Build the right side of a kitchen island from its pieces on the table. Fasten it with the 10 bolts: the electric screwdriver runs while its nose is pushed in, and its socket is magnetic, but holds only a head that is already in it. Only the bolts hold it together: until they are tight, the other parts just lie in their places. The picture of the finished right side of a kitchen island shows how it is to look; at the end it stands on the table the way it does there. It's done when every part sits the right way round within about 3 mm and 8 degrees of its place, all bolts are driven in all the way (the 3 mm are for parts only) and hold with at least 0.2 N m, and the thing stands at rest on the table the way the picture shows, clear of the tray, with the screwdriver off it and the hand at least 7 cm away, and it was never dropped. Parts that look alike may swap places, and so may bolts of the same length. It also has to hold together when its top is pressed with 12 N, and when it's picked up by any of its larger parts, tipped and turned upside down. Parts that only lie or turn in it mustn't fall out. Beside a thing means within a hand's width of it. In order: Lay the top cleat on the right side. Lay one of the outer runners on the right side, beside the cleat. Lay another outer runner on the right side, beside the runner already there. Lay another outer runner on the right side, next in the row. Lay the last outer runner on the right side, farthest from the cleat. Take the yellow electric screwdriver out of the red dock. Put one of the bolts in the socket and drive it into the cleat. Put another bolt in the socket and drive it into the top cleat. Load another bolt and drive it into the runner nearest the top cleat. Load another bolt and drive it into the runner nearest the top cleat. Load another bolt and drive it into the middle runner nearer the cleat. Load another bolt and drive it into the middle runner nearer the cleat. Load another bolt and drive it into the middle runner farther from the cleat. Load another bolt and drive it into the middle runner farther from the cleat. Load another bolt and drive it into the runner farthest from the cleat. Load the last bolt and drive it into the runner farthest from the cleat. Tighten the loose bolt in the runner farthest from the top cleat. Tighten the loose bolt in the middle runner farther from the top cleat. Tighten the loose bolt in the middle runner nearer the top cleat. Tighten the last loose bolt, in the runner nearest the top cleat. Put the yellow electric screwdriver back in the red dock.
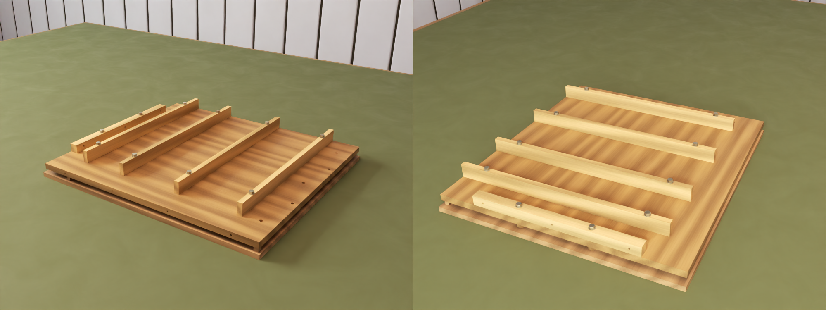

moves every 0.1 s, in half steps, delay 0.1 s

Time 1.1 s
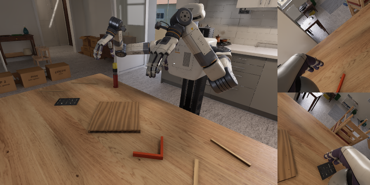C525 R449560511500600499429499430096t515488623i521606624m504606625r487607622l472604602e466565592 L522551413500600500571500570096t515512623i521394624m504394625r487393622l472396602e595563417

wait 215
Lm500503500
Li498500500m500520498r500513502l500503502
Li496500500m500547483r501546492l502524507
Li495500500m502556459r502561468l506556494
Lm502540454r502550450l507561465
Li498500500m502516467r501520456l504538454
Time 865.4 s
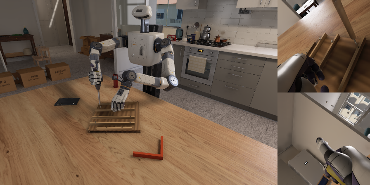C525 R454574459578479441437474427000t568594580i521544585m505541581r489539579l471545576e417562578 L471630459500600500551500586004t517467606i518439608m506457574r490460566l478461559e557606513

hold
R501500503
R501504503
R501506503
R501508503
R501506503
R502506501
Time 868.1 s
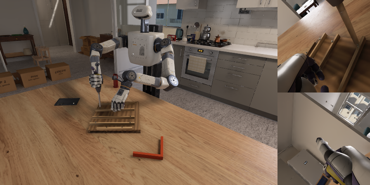C525 R454578460578479441437474427000t568594580i521544585m505541581r489539579l471545576e418564578 L471630459500600500551500586004t517467606i518439608m506457574r490460566l478461559e557606513

hold
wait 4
R502500501
R501504503
R501506503
R499508502
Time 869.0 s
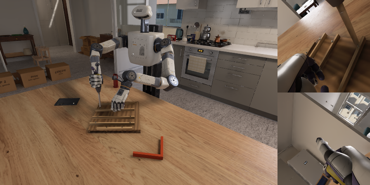C525 R454579460578479441437474427000t568594580i521544585m505541581r489539579l471545576e417565578 L472630459500600500551500586004t517467606i518439608m506457574r490460566l478461559e557606513

R500506500
R500506500
R500504500
hold
R502502501
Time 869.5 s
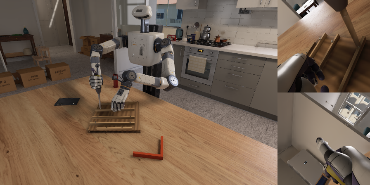C525 R454580460578479441437474427000t568594580i521544585m505541581r489539579l471545576e418566578 L472630459500600500551500586004t517467606i518439608m506457574r490460566l478461559e557606513

R502502501
R500502500
hold
hold
hold
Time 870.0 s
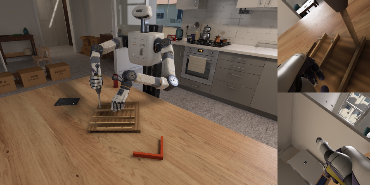C525 R454580460578479441437474427000t568593580i521544585m505541581r489539579l471545576e418566577 L472630459500600499551501586004t517467606i518439608m506457574r490460566l478461559e557606514

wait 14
R500500500
R499498502
hold
R498498504i500498496
hold
R497498501
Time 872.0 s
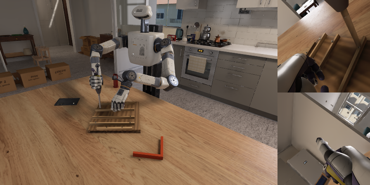C525 R454580461578479441437474427000t568593580i521544585m505541581r489539579l471545576e417566578 L472630459500600500551500586004t517467606i518439608m506457574r490460566l478461559e557606513

R497498497
hold
R502498496
R503498497
R505498498
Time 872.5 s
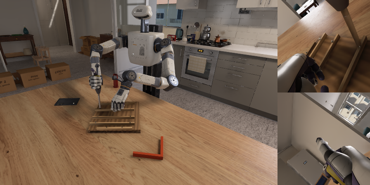C525 R454580460578479441437475427000t568593580i521544585m505541581r489539579l471545576e418566577 L471630459500600500551500586004t517467606i518439608m506457574r490460566l478461559e557606513

R506498501
R505498503
R502498505
R497498505
R496500505
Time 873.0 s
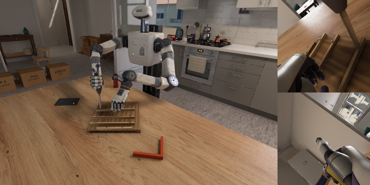C525 R454580460578479441437474427000t568593580i521544585m505541581r489539579l471545576e418566578 L472630459500600500551500586004t517467606i518439608m506457574r490460566l478461559e557606513

R495500502
R494500499
R495500496
R496500494
R503500495
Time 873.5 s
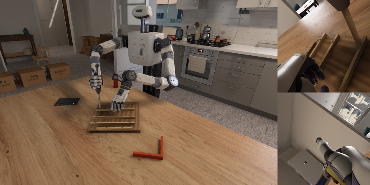C525 R453580460578479441437474427000t568593580i521544585m505541581r489539579l471545576e418566578 L472630459500600500551500586004t517467606i518439608m506457574r490460566l478461559e557606513

R506500496
R510500498i500498495
R508500502
R506500505
R501500507
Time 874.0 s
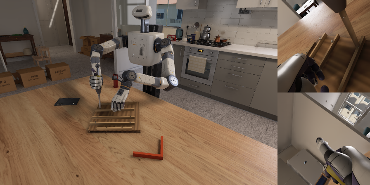C525 R455580460578479441437474427000t568593580i521544584m505541581r489539579l471545576e418566577 L472630459500600500551500586004t517467606i518439608m506457574r490460566l478461559e557606513

R497500507
R493500506
R496500500
R498500495
hold
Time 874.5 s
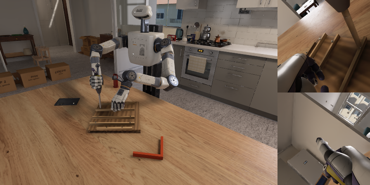C525 R454580461578479441437474427000t568593580i521544584m505541581r489539579l471545576e417566578 L472630459500600500551500586004t517467606i518439608m506457574r490460566l478461559e557606513

hold
hold
hold
hold
hold
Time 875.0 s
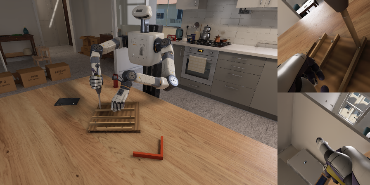C525 R454580460578479441437474427000t568593580i521544584m505541581r489539579l471545576e418566578 L472630459500600500551501586004t517467606i518439608m506457574r490460566l478461559e557606513

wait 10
R500502500
hold
R503506499
R503508499
R503510497
R503510499
R503510499
hold
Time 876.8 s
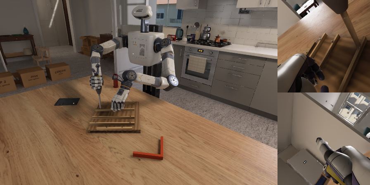C525 R454581460578480440437474427000t568593580i521544584m505541581r489539579l471545576e418567577 L472630459500600499551501586004t517467606i518439608m506457574r490460566l478461559e557606514

hold
hold
R501508498
hold
hold
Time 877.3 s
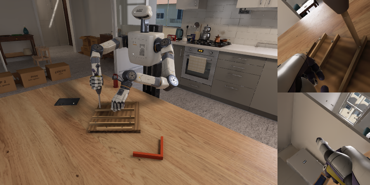C525 R454581460578481440437474427000t568593580i521544584m505541581r489539579l471545576e418566577 L472630460500600499551501586004t517467606i518439608m506457574r490460566l478461559e557606514

hold
hold
hold
hold
hold
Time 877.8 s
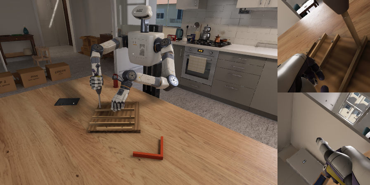C525 R454581460578481440437474427000t568593580i521544584m505541581r489539579l471545576e418566577 L472630460500600499551501586004t517467606i518439608m506457574r490460566l478461559e557606514

hold
hold
hold
hold
hold
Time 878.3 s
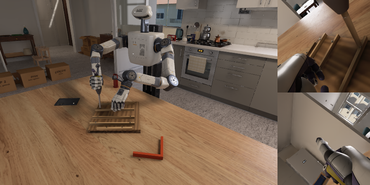C525 R454581460578481440437474427000t568593580i521544584m505541581r489539579l471545576e418566577 L472630459500600499551501586004t517467606i518439608m506457574r490460566l478461559e557606513

hold
hold
hold
hold
hold
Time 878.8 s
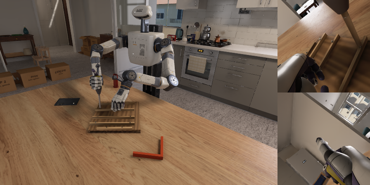C525 R454581460578481440437474427000t568593580i521544584m505541581r489539579l471545576e418566577 L472630459500600499551501586004t517467606i518439608m506457574r490460566l478461559e557606513

hold
hold
hold
hold
hold
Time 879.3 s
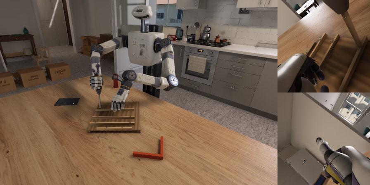C525 R454581460578481440437474427000t568593580i521544584m505541581r489539579l471545576e418566577 L472630459500600499551501586004t517467606i518439608m506457574r490460566l478461559e557606513

hold
hold
hold
hold
hold
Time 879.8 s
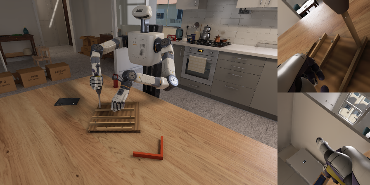C525 R454581460578481440437474427000t568593580i521544584m505541581r489539579l471545576e418566577 L472630459500600499551501586004t517467606i518439608m506457574r490460566l478461559e557606513

hold
hold
hold
Rm500500494
hold
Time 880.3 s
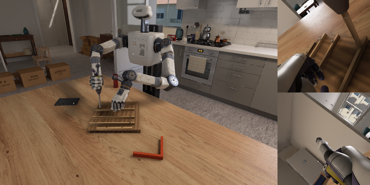C525 R454581460578481440437474427000t568593580i521544584m505541581r489539579l471545576e418566577 L472630459500600499551501586004t517467606i518439608m506457574r490460566l478461559e557606513

hold
hold
hold
hold
hold
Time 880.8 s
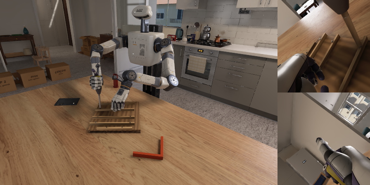C525 R454581460578481440437474427000t568593580i521544584m505541581r489539578l471545576e418566577 L472630459500600499551501586004t517467606i518439608m506457574r490460566l478461559e557606513

hold
hold
hold
hold
hold
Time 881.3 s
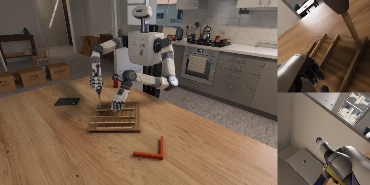C525 R454581460578481440437474427000t568593580i521544584m505541581r489539578l471545576e418566577 L472630459500600499551501586004t517467606i518439608m506457574r490460566l478461559e557606513

hold
R500504500
R500500500
R499498502
R497498501
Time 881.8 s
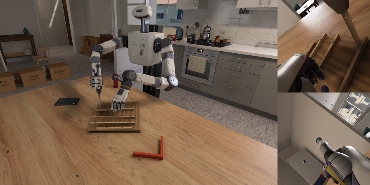C525 R454581460578481440437474426000t568593580i521544584m505541581r489539578l471545576e418566578 L472630459500600499551501586004t517467606i518439608m506457574r490460566l478461559e557606513

R497498501
hold
hold
hold
hold
hold
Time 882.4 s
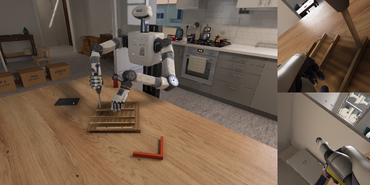C525 R454580460578480440437474427000t568593580i521544584m505541581r489539578l471545576e418566578 L472630459500600499551501586004t517467606i518439608m506457574r490460566l478461559e557606513

hold
hold
hold
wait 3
R501496498
R501494498e503492497
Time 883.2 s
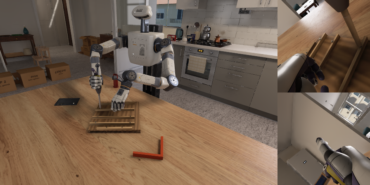C525 R454580460578480440437474427000t568593580i521544584m505541581r489539578l471545576e418566578 L472630459500600499551501586004t517467606i518439608m506457574r490460566l478461559e557606513

hold
hold
hold
hold
hold
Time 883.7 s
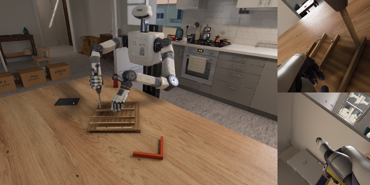C525 R454580460578479441437474427000t568593580i521544584m505541581r489539578l471545576e418565577 L471630459500600500551500586004t517467606i518439608m506457574r490460566l478461559e557606514

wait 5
R499496502
hold
hold
hold
hold
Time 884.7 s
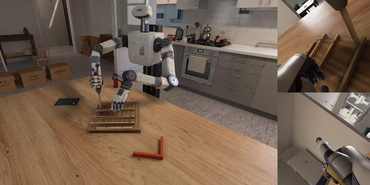C525 R454580460578479441437474427000t568593580i521544584m505541581r489539578l471545576e418565578 L471630459500600500551500586004t517467606i518439608m506457574r490460566l478461559e557606514

hold
hold
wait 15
R501498498
hold
R502502501
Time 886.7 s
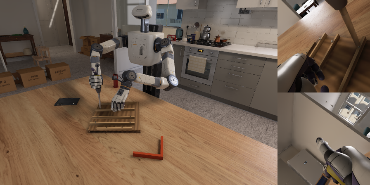C525 R454580460578479441437474427000t568593580i521544584m505541581r489539578l471545576e418565577 L471630459500600500551500586004t517467606i518439608m506457574r490460566l478461559e557606514

hold
R501504503
R500500500
hold
hold
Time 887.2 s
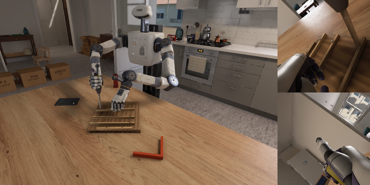C525 R454580460578479441437474427000t568593580i521544584m505541581r489539578l471545576e418566577 L471630459500600500551500586004t517467606i518439608m506457574r490460566l478461559e557606514

hold
hold
hold
hold
hold
hold
R502500501
hold
R500500500
R500500500
hold
hold
hold
hold
hold
hold
R500502500
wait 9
R498500499
R498498499
R499498502
R498498504
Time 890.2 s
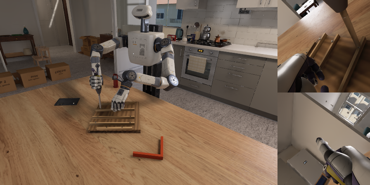C525 R454580460578479441437474427000t568593580i521544584m505541581r489539579l471545576e418566577 L472630459500600500551500586004t517467606i518439608m506457574r490460566l478461559e557606514

R501498503
R503496499
R503496497
R502496496
R500496496
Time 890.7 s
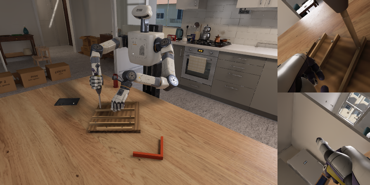C525 R454580460578479441437474427000t568593580i521544584m505541581r489539578l471545576e418566577 L471630459500600500551500586004t517467606i518439608m506457574r490460566l478461559e557606514

R497498497
R496498498
R495500502
hold
R497498505
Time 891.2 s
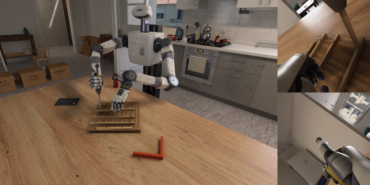C525 R453580460578479441437475427000t568593580i521544584m505541581r489539578l471545576e418566577 L472630459500600500551500586004t517467606i518439608m506457574r490460566l478461559e557606514

R502498505
R502498505
R505498503
R504498500
R504498495
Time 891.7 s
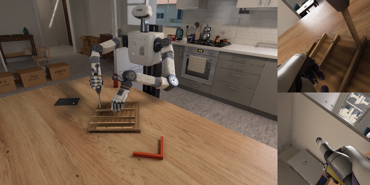C525 R454580461578479441437474427000t568593580i521544584m505541581r489539578l471545576e418566578 L471630459500600500551500586004t517467606i518439608m506457574r490460566l478461559e557606514

R503498495
R501498494
R497498497
R495498497
R493498501
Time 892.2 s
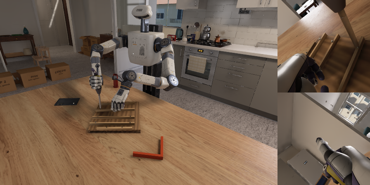C525 R454580459578479441437474427000t568593580i521544584m505541581r489539578l471545576e419566577 L472630459500600500551500586004t517467606i518439608m506457574r490460566l478461559e557606514

R496500505
R498500508
R503498508
R506498507
R507498503
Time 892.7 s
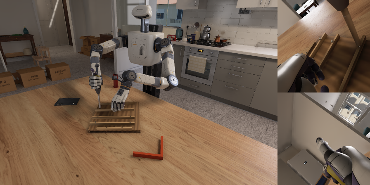C525 R453580461578479441437474427000t568593580i521544584m505541581r489539578l471545576e417566578 L471630459500600500551500586004t517467606i518439608m506457574r490460566l478461559e557606514

R507498499
R507498494
R505500494
R500500496
R496500500
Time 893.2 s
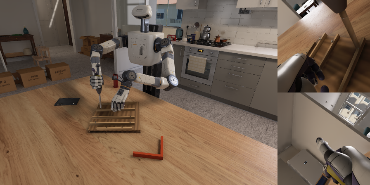C525 R455580460578479441437474427000t568593580i521544584m505541581r489539578l471545576e419566577 L472630459500600500551500586004t517467606i518439608m506457574r490460566l478461559e557606514

R495498502
hold
hold
R500498500m500500494
hold
hold
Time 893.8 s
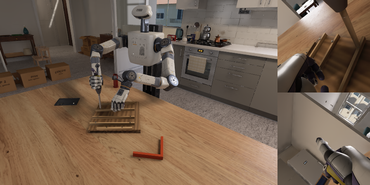C525 R454580460578479441437474427000t568593580i521544584m505541581r489539578l471545576e418566577 L471630459500600500551500586004t517467606i518439608m506457574r490460566l478461559e557606514

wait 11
R502500501
R503502499
R504506500
R504508500
R503510499
R501512498
R501512498
